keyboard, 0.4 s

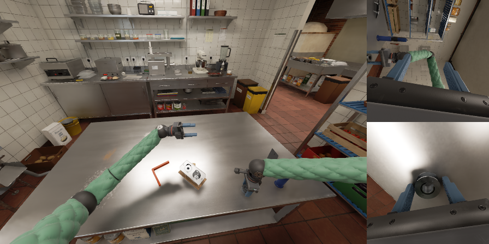R 374 752 365, 0 100 -1, 19 1 98, 60. L 64 464 570, 97 -17 -14, -19 -98 -9, 70. Camera 1530, 0 58 82, 100 0 0

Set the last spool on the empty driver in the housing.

L> d4 r15 w5 k6 e1 l5
